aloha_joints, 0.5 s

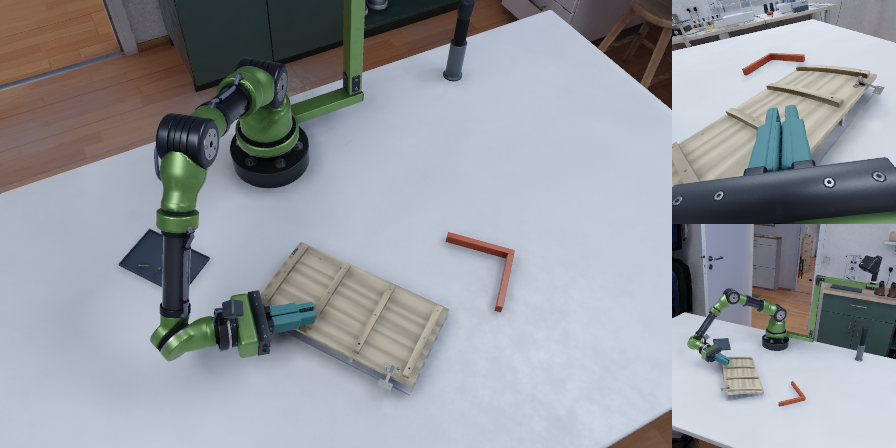R joints 41 61 3 82 17 120 -9, 418 -103 74, 17 97 -17, 99 -17 1, 6. Camera 854 -260 967, -53 26 -81, 45 90 0
[0.723, 1.064, 0.050, 1.430, 0.298, 2.102, -0.158, 0.07]

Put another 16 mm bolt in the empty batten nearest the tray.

[0.723, 1.077, 0.050, 1.424, 0.300, 2.097, -0.161, 0.00]
